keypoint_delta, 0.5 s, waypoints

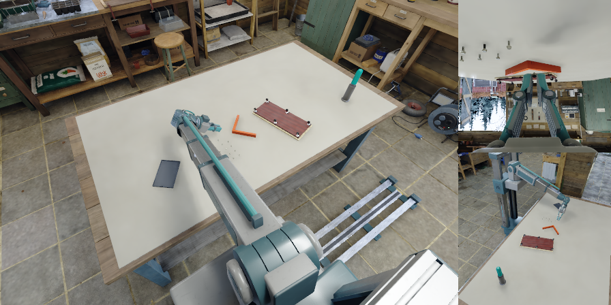R -59 840 803, 70 62 36, -45 -1 89, 6. Base. Camera 902, 0 79 61, 100 0 0

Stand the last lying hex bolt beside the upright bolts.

R569455474366587439373587430 B500500500
